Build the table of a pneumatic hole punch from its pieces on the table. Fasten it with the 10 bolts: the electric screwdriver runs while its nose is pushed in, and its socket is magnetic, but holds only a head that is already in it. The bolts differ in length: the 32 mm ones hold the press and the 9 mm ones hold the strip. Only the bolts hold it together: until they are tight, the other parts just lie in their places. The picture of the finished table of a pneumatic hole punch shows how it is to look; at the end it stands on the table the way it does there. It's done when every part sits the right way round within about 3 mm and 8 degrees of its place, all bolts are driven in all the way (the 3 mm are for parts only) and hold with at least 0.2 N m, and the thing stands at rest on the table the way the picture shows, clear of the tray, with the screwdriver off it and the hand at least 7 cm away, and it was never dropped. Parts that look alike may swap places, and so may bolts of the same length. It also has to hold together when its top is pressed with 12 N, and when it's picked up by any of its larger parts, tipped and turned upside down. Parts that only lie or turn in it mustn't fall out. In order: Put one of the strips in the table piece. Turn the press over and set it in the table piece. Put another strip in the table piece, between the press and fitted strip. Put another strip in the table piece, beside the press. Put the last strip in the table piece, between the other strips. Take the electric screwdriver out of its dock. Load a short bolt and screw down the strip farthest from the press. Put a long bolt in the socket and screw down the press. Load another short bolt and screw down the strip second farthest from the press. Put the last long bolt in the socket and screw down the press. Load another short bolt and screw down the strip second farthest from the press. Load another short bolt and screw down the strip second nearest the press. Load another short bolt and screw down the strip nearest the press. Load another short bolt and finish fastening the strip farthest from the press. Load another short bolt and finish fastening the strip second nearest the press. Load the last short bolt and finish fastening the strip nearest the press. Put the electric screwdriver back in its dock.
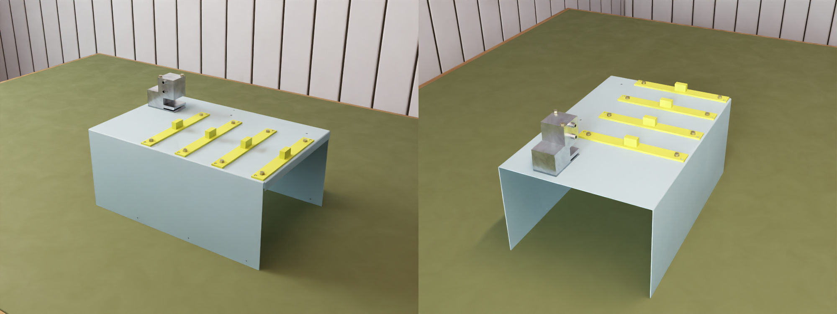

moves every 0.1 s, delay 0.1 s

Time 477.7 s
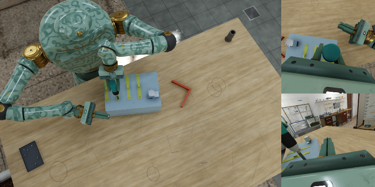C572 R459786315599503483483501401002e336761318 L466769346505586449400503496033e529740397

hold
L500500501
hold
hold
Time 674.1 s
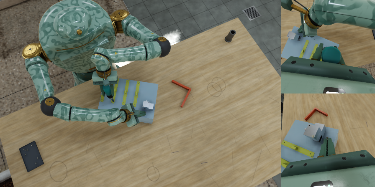C572 R503806324567570525535500406002e395756321 L459770340505587451400504498033e523741389

hold
hold
hold
hold
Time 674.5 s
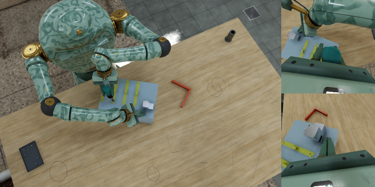C572 R503806324567570525535500406002e395756321 L459770340505587450400504497033e523741389

hold
hold
hold
hold
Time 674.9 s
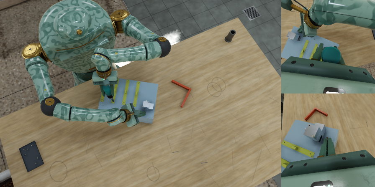C572 R503806324567570525535500406002e395756321 L459770340505587451400504497033e523741389

hold
hold
hold
hold
